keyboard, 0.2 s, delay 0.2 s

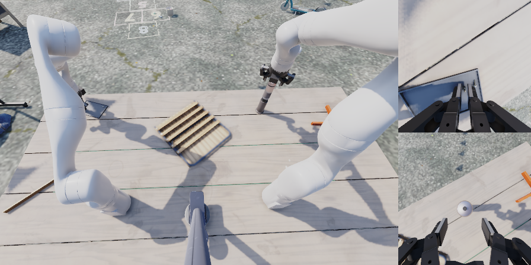R 334 558 618, 20 91 37, 88 0 -47, 63. L -655 772 644, -18 98 9, -85 -20 48, 10. Camera 811, 0 85 52, 100 0 0

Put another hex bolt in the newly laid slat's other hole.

L> f3
